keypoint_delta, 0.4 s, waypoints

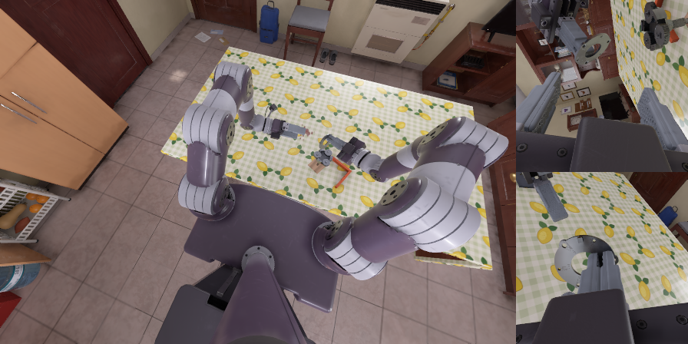R 309 621 396, -53 34 78, 57 -54 62, 4. L 175 631 433, 97 17 -17, -9 91 40, 91. Base. Camera 874, 0 93 37, 100 0 0

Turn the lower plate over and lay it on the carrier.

R464495502602557512602563500 L449506480449543569515553631 B500500500
